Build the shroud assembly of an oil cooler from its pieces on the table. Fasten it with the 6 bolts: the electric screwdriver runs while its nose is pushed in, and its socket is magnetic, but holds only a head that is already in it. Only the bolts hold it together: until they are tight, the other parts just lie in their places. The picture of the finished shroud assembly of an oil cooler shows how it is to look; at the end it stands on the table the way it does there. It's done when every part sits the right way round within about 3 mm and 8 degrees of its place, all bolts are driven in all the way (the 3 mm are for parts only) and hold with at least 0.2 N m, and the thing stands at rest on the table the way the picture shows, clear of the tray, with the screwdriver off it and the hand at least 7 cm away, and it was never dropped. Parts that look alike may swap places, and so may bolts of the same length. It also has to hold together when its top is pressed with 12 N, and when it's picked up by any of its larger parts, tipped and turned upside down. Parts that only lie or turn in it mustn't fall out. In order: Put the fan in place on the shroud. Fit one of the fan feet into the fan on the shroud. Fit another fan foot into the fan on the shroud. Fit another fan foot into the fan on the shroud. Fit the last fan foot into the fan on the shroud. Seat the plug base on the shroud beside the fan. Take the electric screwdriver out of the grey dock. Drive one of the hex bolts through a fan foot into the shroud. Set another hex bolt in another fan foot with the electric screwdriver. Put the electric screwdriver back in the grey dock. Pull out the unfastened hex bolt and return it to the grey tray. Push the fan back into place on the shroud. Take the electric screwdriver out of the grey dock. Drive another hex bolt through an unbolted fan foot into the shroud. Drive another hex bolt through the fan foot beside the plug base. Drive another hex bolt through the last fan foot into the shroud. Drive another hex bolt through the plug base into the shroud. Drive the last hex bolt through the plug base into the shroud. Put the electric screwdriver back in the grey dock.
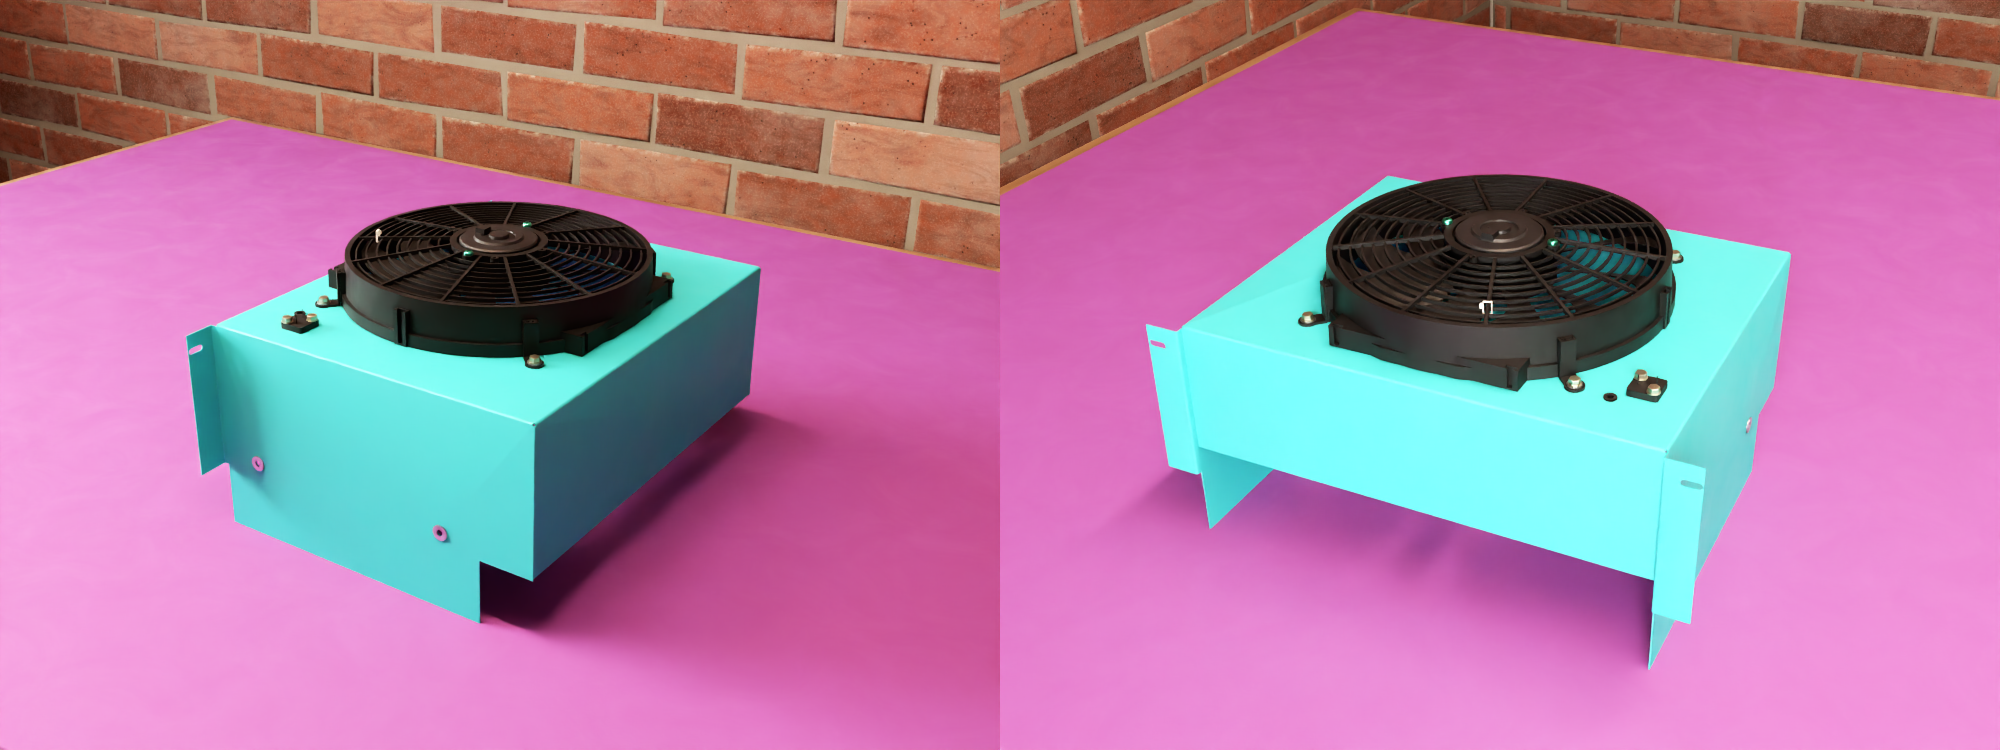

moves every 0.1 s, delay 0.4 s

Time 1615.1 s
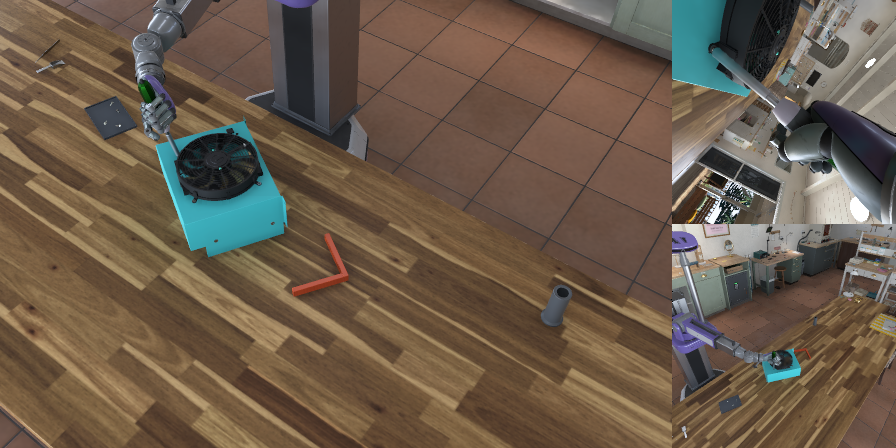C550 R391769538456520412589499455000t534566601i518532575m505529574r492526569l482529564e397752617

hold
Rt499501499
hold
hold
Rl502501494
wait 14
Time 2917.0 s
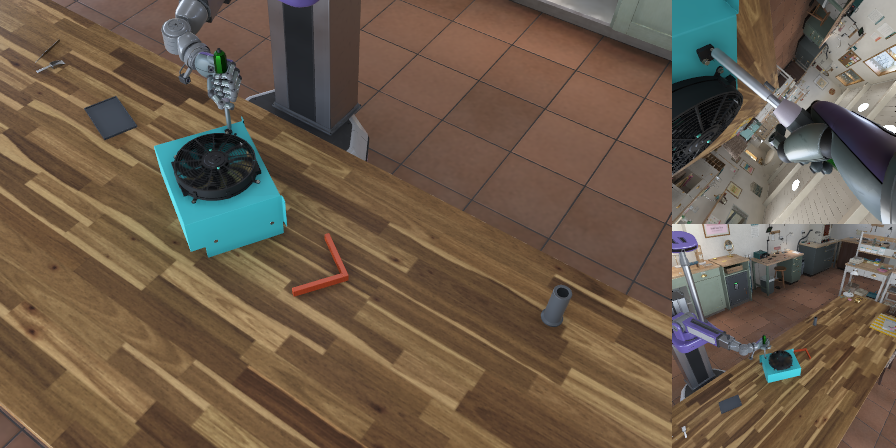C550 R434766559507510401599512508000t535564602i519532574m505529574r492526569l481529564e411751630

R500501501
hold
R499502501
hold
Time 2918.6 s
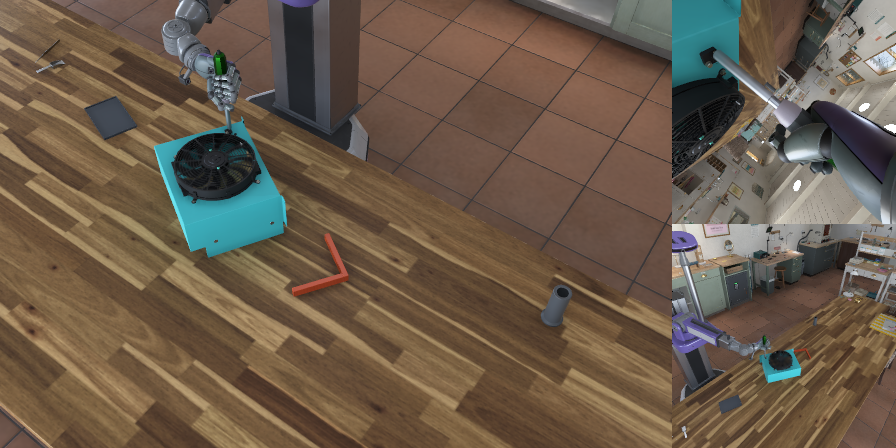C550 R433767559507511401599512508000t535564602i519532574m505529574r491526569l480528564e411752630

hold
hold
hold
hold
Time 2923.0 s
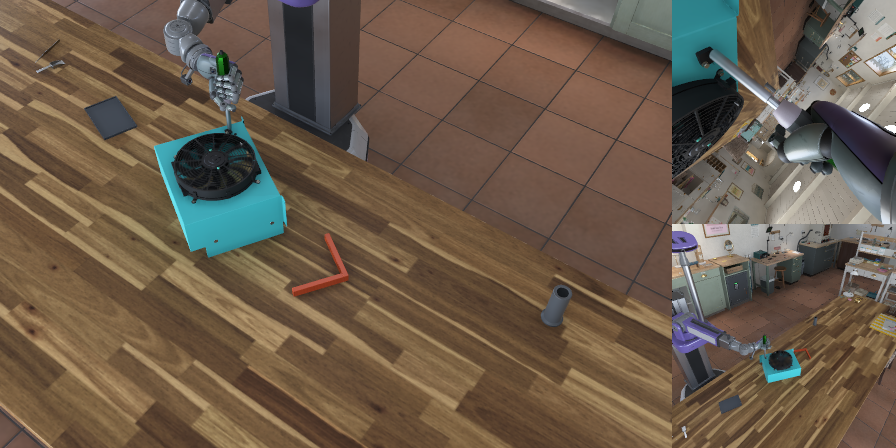C550 R435767559507511401599513508000t535564602i519532574m505529574r491526568l480528564e412752630

hold
R500500501t498504498
Rl502501493
hold
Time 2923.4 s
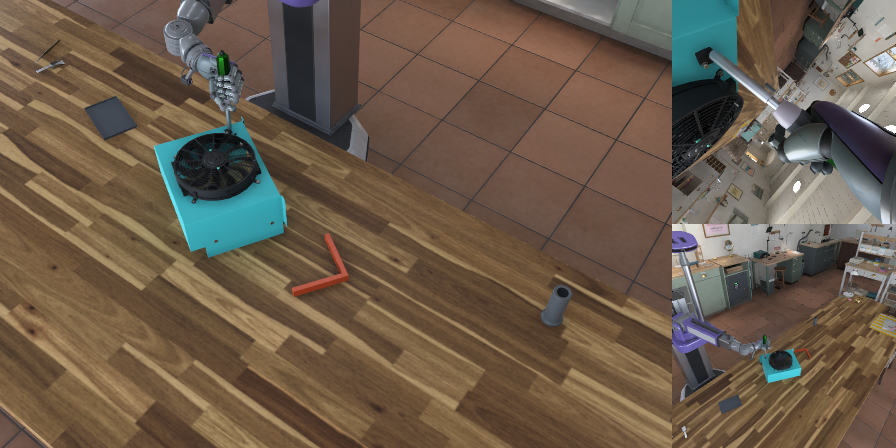C550 R435768559507511401599513509000t535564603i519532574m505529574r491526568l480528564e412752630

hold
Rt498504497
hold
hold
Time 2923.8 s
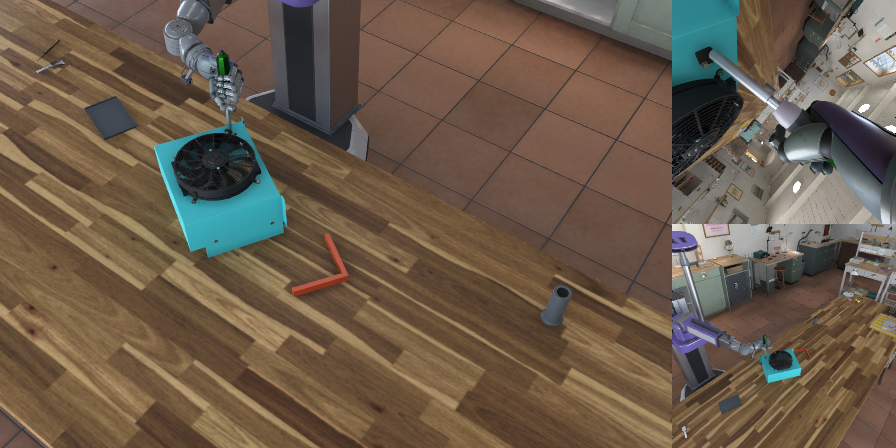C550 R435767559507511401599513509000t535564603i519532575m505529574r491526568l480528564e412752630

Rt498504498
hold
Rt498504498
hold
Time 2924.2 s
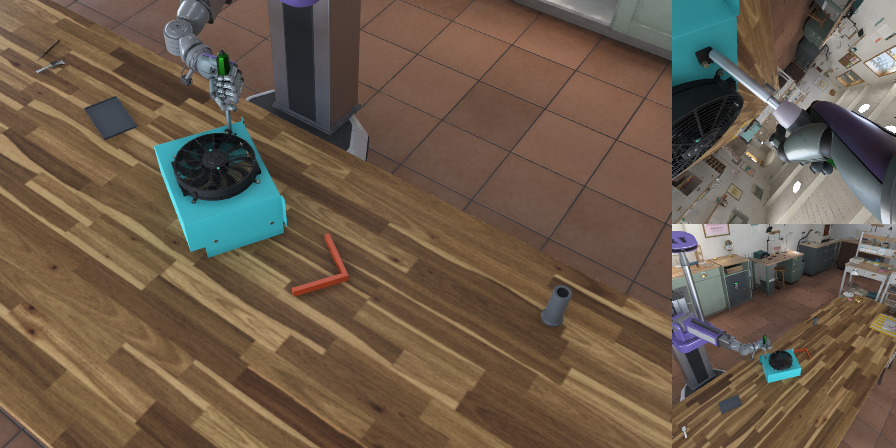C550 R435767559507511401599513509000t535565602i519532574m505529574r491526568l480528564e412752630

hold
hold
hold
Rl503500494
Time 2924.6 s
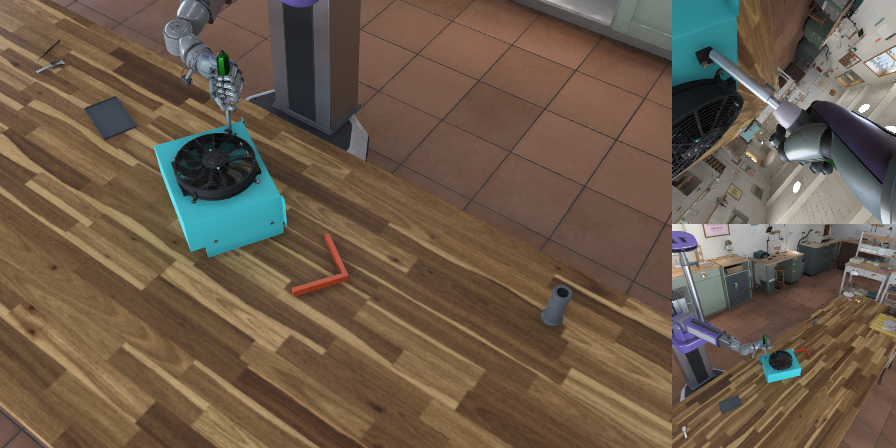C550 R435767559507511401599513509000t535565602i519532574m505529574r491526568l480528564e412752630

hold
hold
hold
hold
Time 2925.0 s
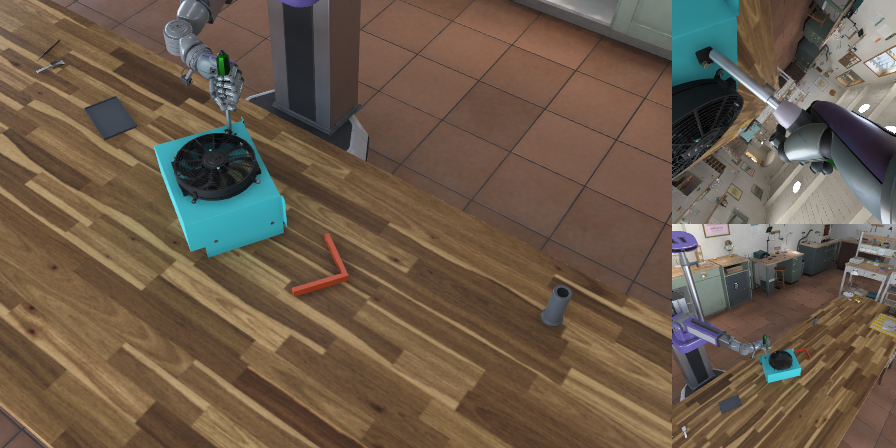C550 R435767559507511401599513509000t534565602i519532574m505529574r491526568l480528564e412752630

Rt498505498
hold
Rl502500493
hold
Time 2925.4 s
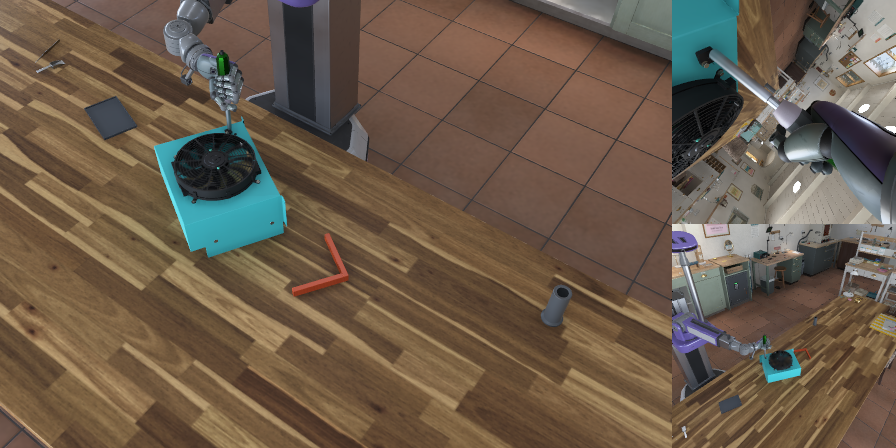C550 R435767559507511401599513509000t534565602i519532574m505529574r491526568l480528564e412752630

Rt498504497
hold
hold
Rt498504497
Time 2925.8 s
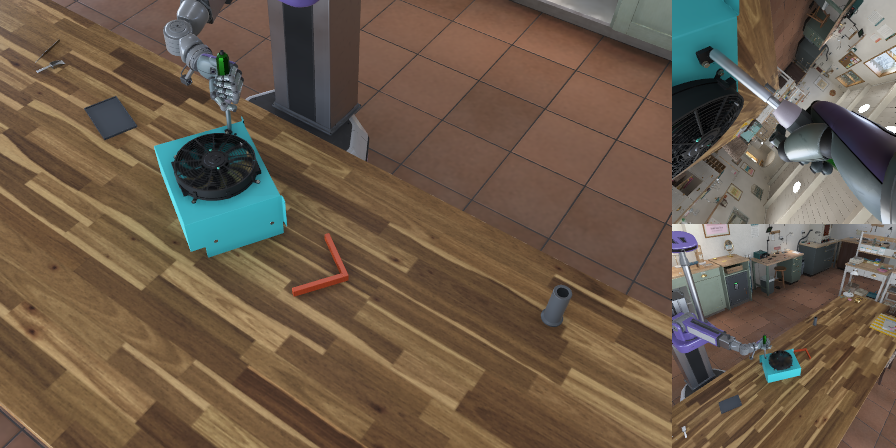C550 R435767559507511401599513509000t535565603i519532575m505529574r491526568l480528564e412752630

hold
hold
hold
Rl503501494
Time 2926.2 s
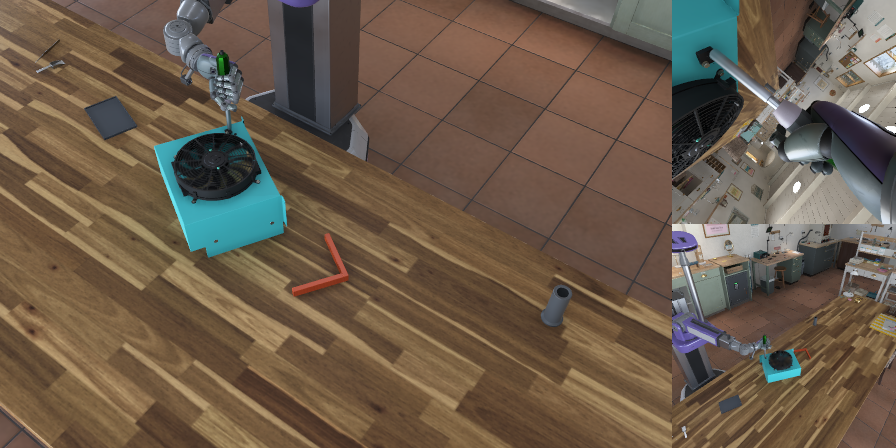C550 R435767559507511401599513509000t534566602i519532575m505529574r491526568l480528564e412752630

hold
R502501501
R503501500
hold
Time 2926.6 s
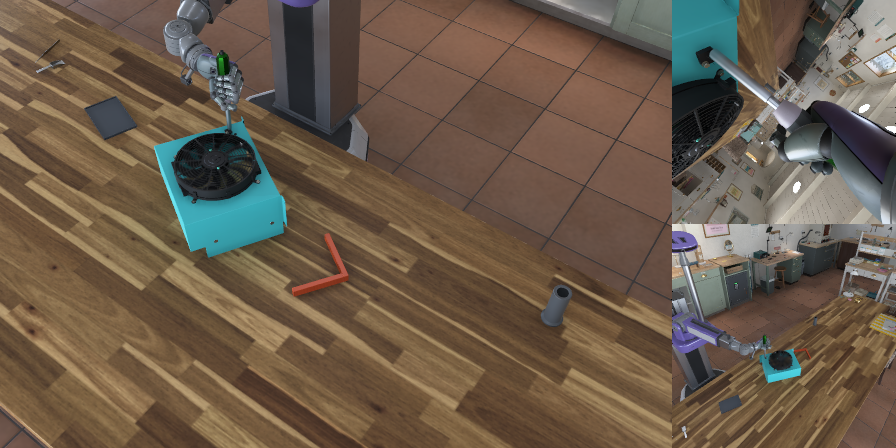C550 R435767559507511401599513509000t534566601i519532575m505529574r491526568l480528564e412752630

hold
R501501501
hold
Rt498503498
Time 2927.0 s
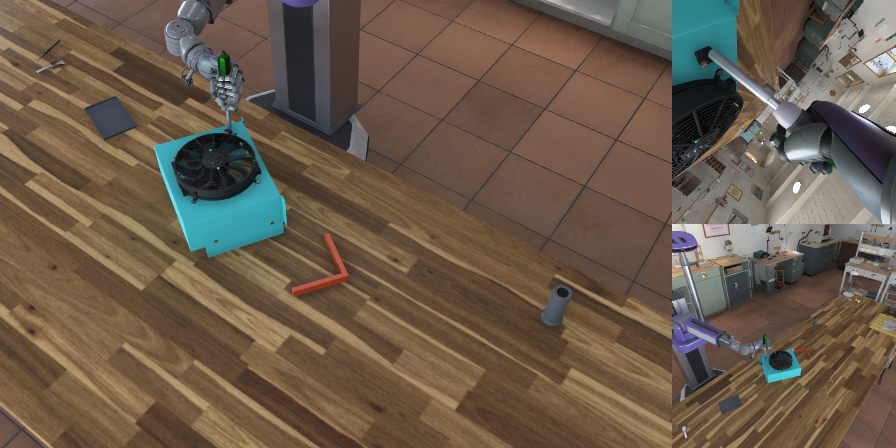C550 R435768559507511401599513509000t534566601i519532575m505529574r491526568l480528564e413752629

R500501501
hold
R500502501
R501502501
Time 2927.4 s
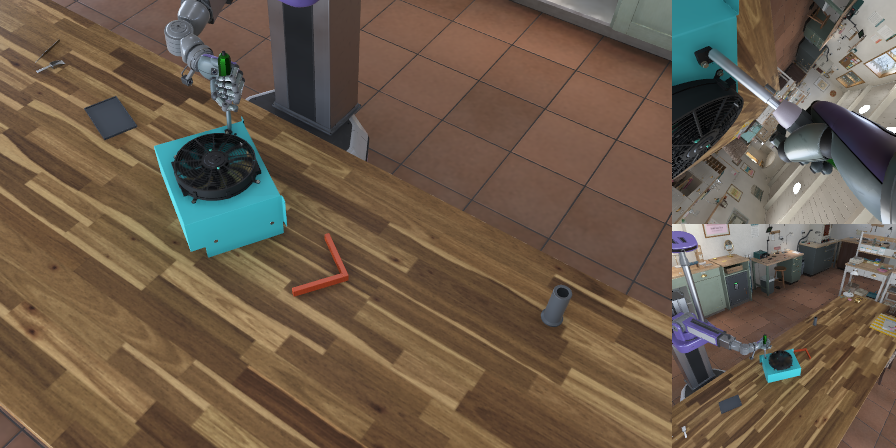C550 R436768559507511401599514509000t534565601i519532574m505529574r491526568l480528564e413752629

hold
Rt498504499l502500493
hold
hold
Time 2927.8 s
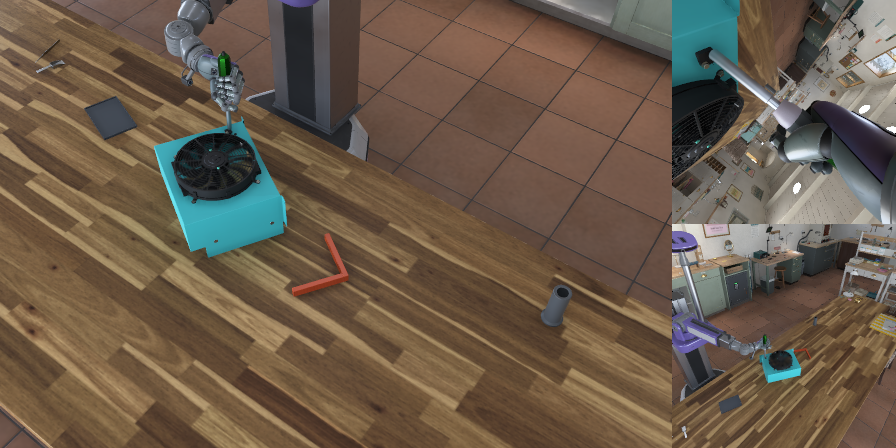C550 R435768559507511401599513509000t534565601i519532574m505529574r491526568l480528564e413752629

R500502501
Rt498505497
hold
Rt498505496
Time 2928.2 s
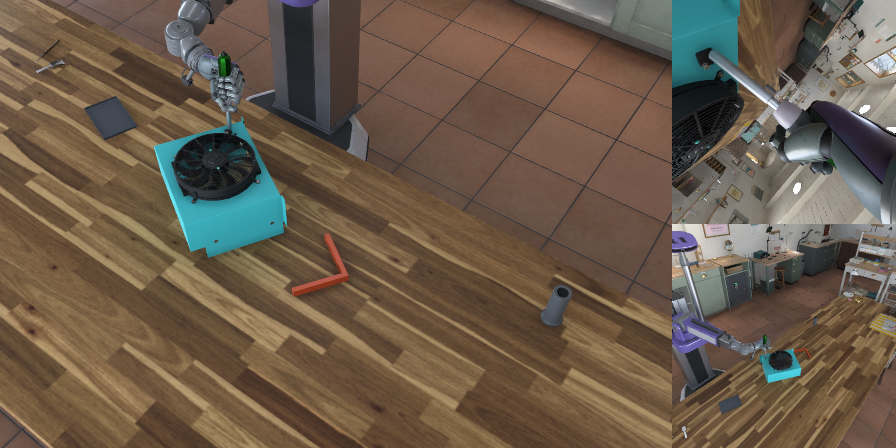C550 R436768559507512401599514509000t534565603i519532575m505529574r491526568l480528564e413752629

hold
hold
R501502501
Rt499505497
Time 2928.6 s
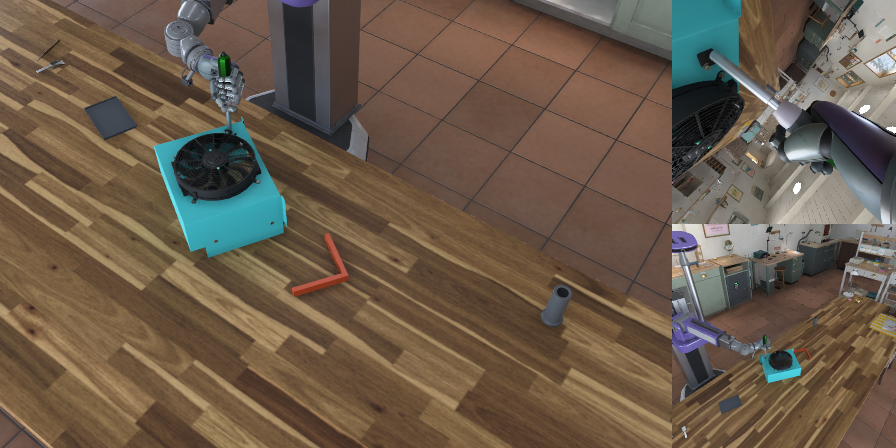C550 R435768559507512401599513509000t534565602i519532575m505529574r491526568l480528564e413752629

hold
hold
hold
hold
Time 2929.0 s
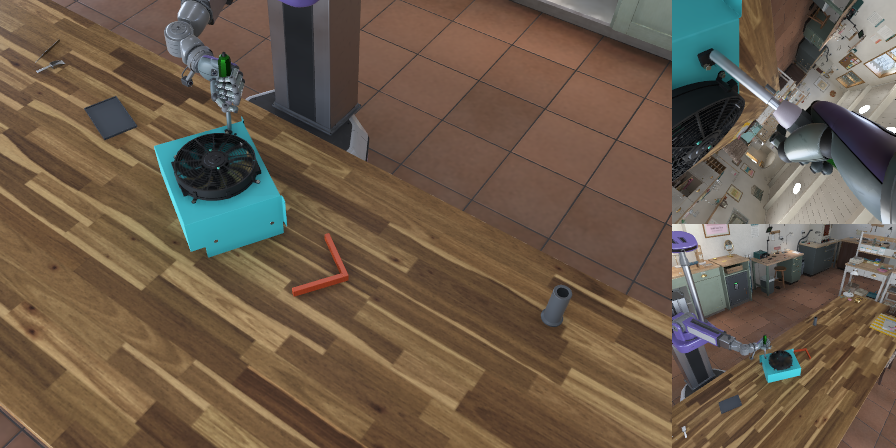C550 R436769558508511401599514509000t534565602i519532574m505529574r491526568l480529565e412752629

Rl502500492
R500502500
Rt499504498
hold
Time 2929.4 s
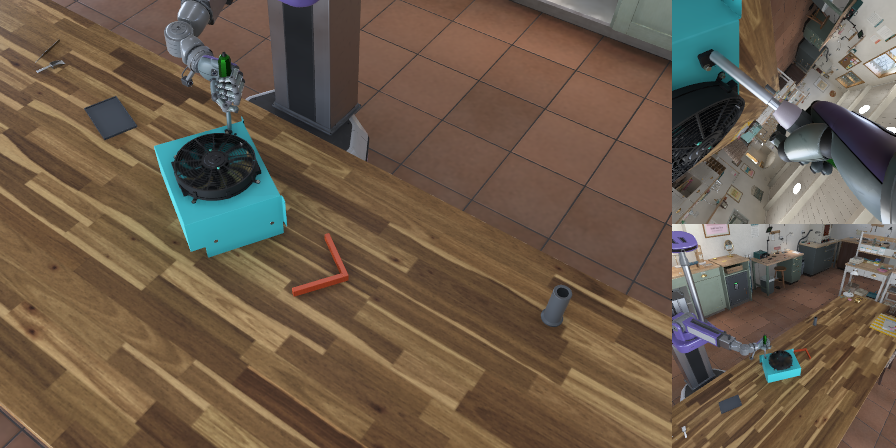C550 R435769559508512401599513509000t535566601i519532575m505529574r491526568l480528565e413752629

R501501501
Rt498504498l503500491
hold
hold
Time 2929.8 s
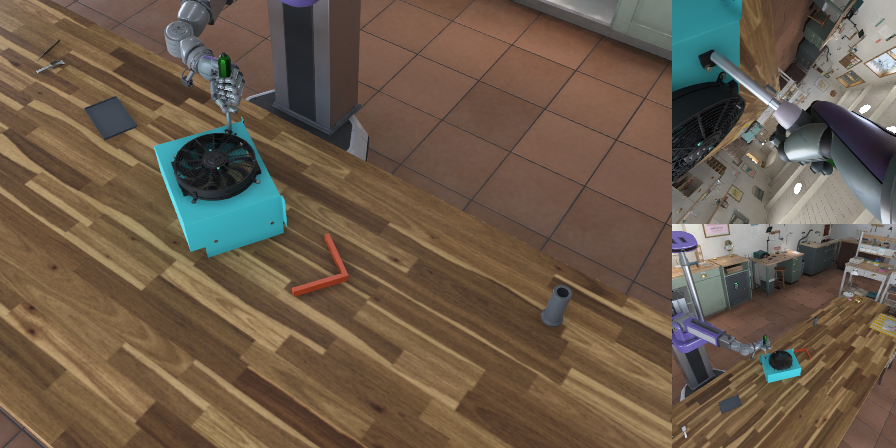C550 R435769559507512401599513509000t535566602i519532575m505529574r491526568l480528565e413752629

Rt499504498
hold
hold
Rt499504497
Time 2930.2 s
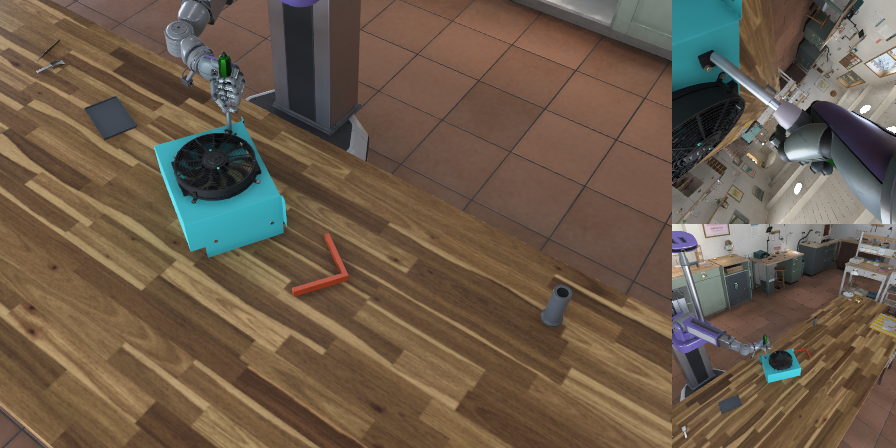C550 R435769559507512401599514509000t535565602i519532575m505529574r491526568l480528565e413752629

R500501501l502501491
R498499501
R496497501
R495495502
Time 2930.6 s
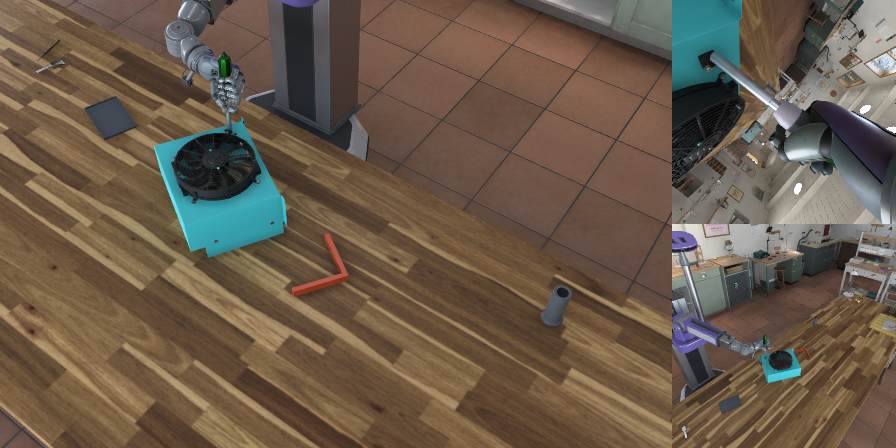C550 R435769559507512401599514509000t535565602i519532575m505529574r491526568l480528564e413752629

R496492502
R497488502
R499484502t499501500l502501491
R499489502t499499500
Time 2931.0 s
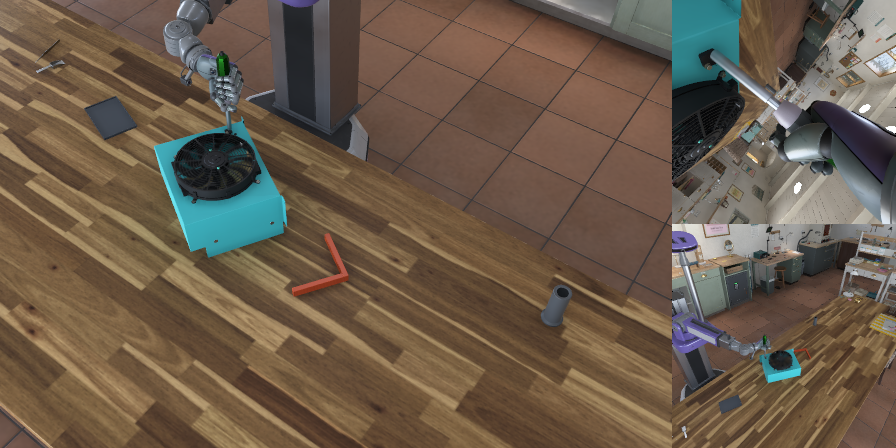C550 R434768559507512401599513509000t535566601i519532575m505529574r491526568l480528564e412752630

Rt499499501
Rt499500500
hold
hold
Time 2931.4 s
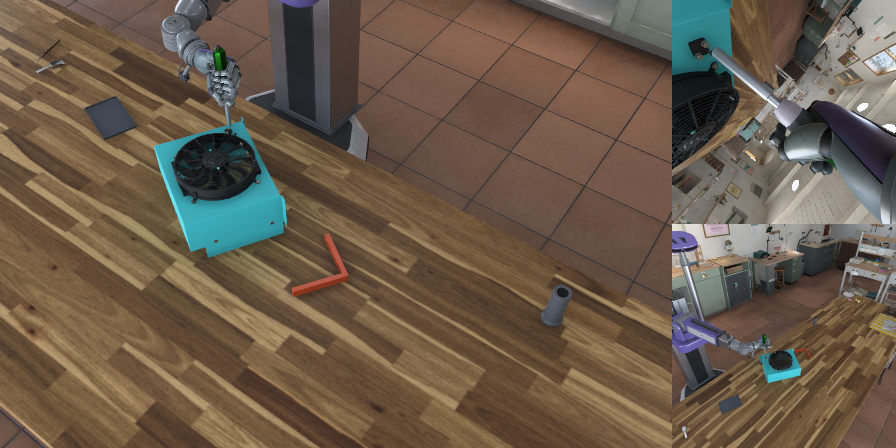C550 R434763559507510401599512508000t535566602i519532575m505529574r491526568l480528564e411749630

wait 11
Rl502502492
hold
hold
hold
Rl501501491
hold
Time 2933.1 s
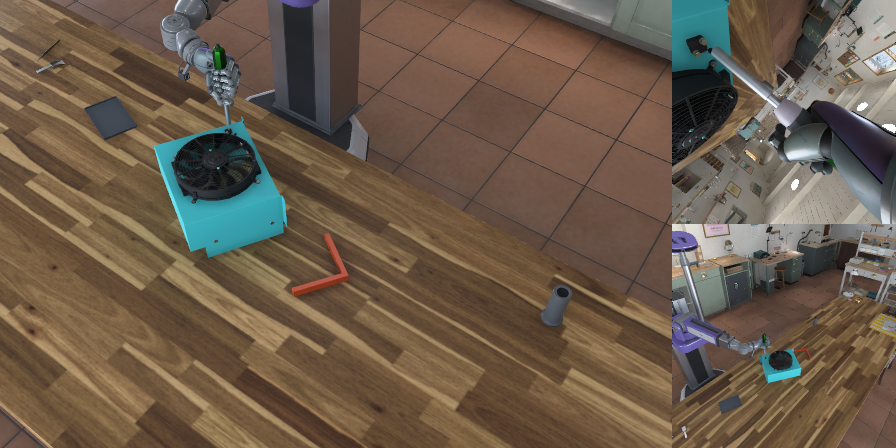C550 R434763559507510401599512508000t535565602i519532575m505529574r492526568l481528564e411749630

hold
hold
Rl502501491
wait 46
Rl501500490
hold
hold
Rl502501491
hold
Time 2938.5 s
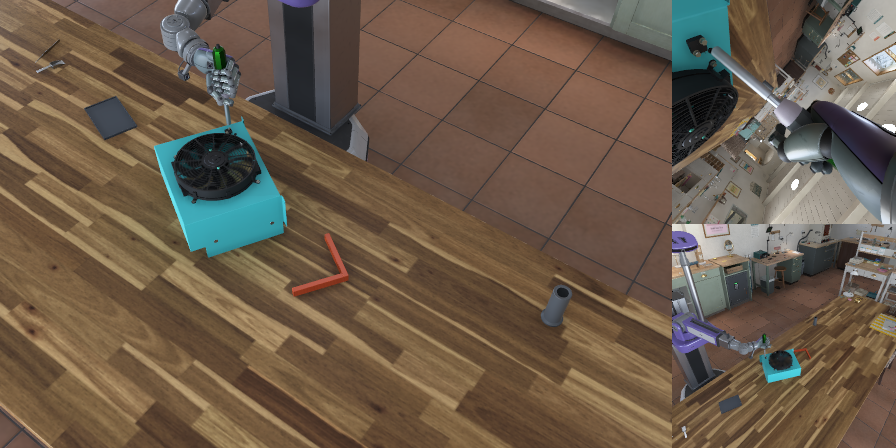C550 R434763559507510401599512508000t535565602i519532575m505529574r492526568l481528564e411749630

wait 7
Rl502501492
hold
hold
hold
hold
hold
Rl501502492
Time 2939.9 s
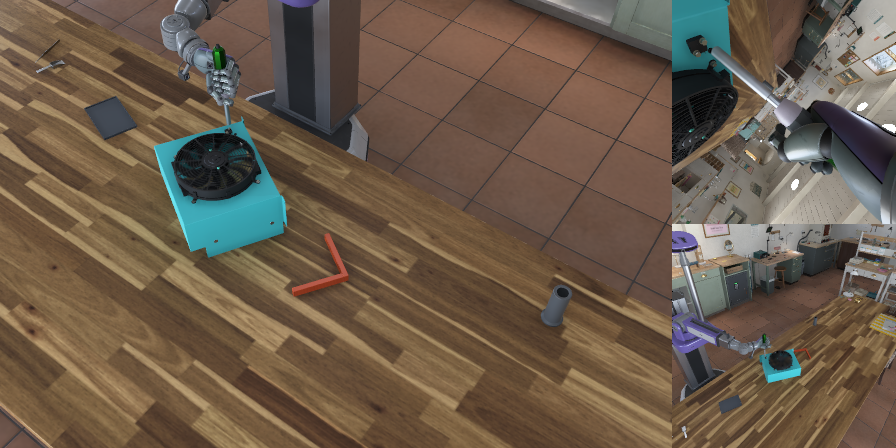C550 R434763559507510401599512508000t535565602i519532575m505529574r492526568l481528564e411749630

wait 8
Rl502501491
hold
hold
hold
hold
hold
hold
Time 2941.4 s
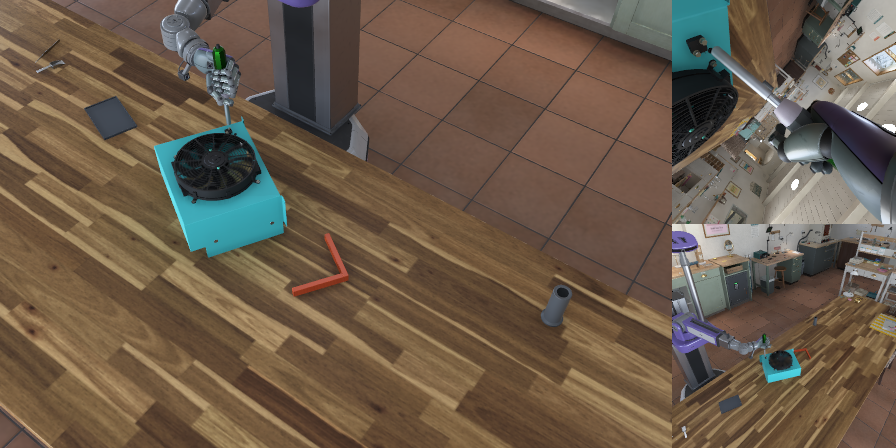C550 R434763559507510401599512508000t535565602i519532575m505529574r492526568l481529564e411749630

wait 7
Rl502500492
hold
hold
hold
hold
hold
Rl502501492
hold
hold
hold
hold
hold
Rl501501492
hold
hold
hold
Rl502502492
hold
hold
hold
hold
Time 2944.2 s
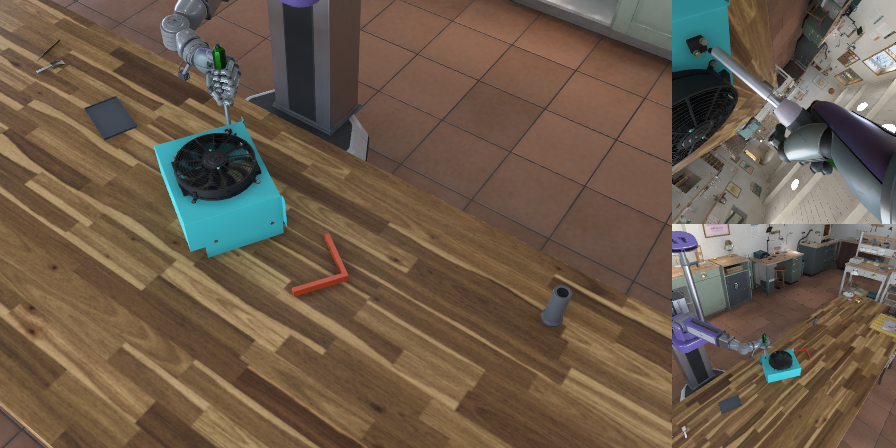C550 R434763559507510401599512508000t535565602i519532575m505529574r492526568l481528564e411749630

hold
hold
Rl501501491
hold
hold
hold
hold
hold
hold
hold
hold
Rl502501491
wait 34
Rl502501492
hold
hold
hold
hold
R501498501
R508495497501500499500
R517492492502501498500
R527492486
R533495483501501499500
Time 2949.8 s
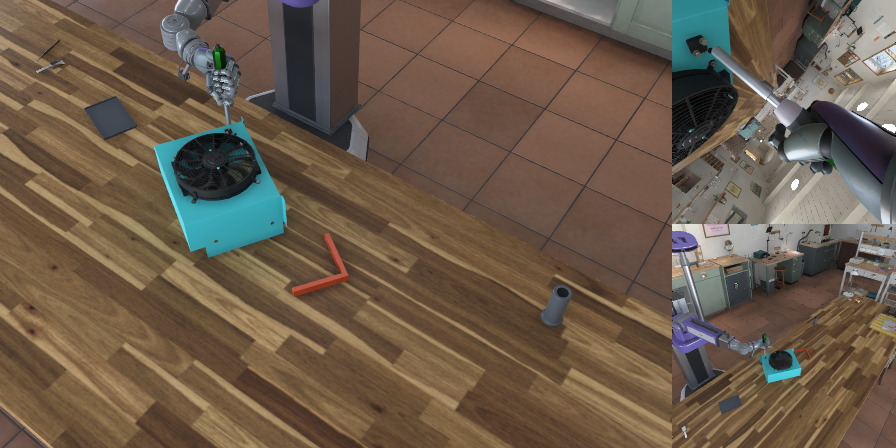C550 R434763559507510401599512508000t535565602i519532575m505529574r492526569l481529564e411749630

R536499480
R536502479500499501500
R535504478499499501500
R533505479499499501500
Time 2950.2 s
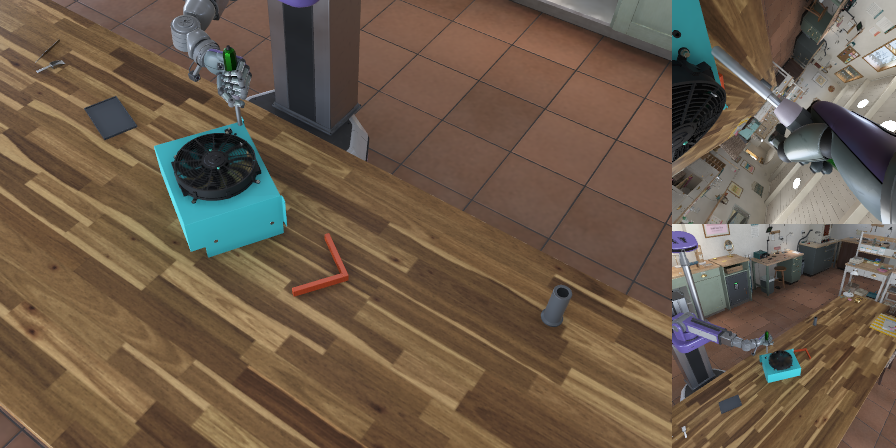C550 R444761553506511401599510507000t535565602i519532575m505529574r492526569l481529564e420747625

R526505483499499501500
R519504489
R510502495
hold
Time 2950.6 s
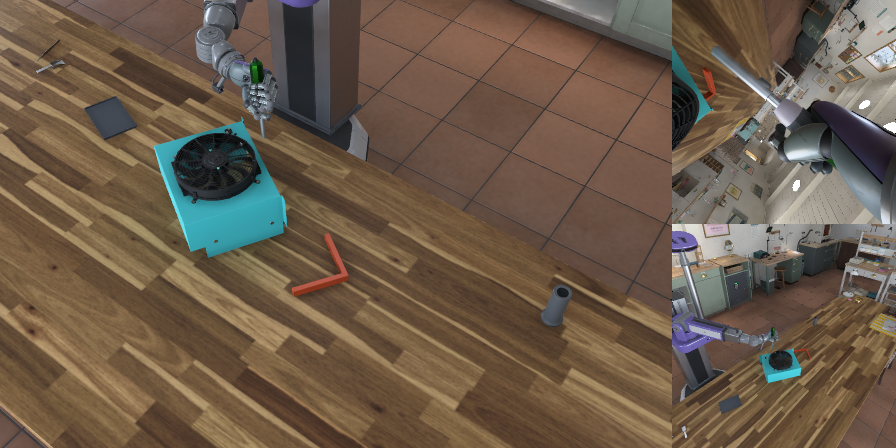C550 R459763543506510401599511508000t535565602i519532575m505529574r492526569l481529564e431749616

R499498501
hold
hold
hold
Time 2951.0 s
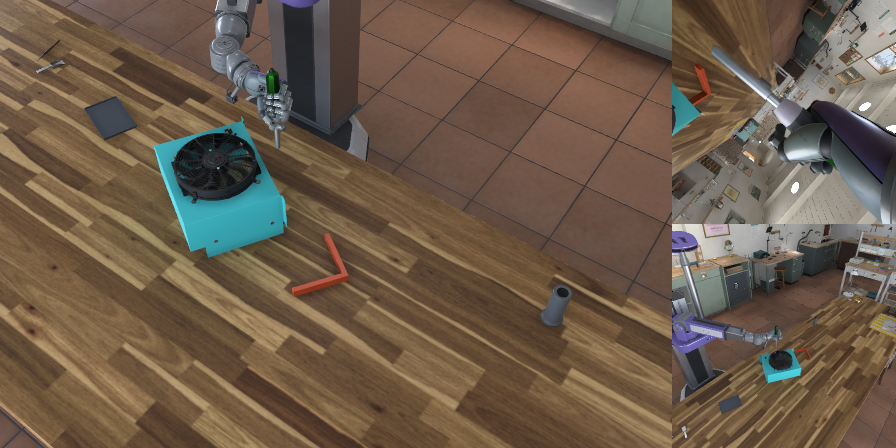C550 R464765540507510401599511508000t535565602i519532575m505529574r492526569l481529564e436750612

hold
R499498502
B500501500
R498498502
R498499502 B500502500
R497498503 B500503500
R497498504 B500504500
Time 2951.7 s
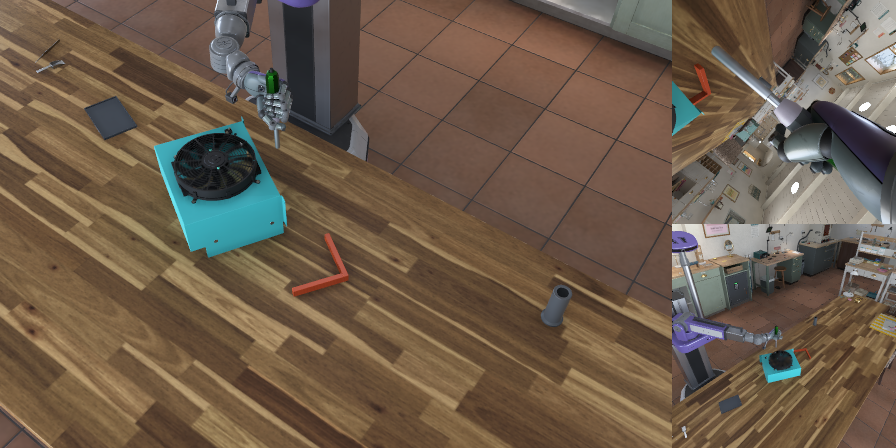C550 R464764540507510401599511508000t535565602i519532575m505529574r492526569l481529564e435750612

R497498504 B500504500
R496499504 B500504500
R495499504 B500505500
R495498505 B500506500
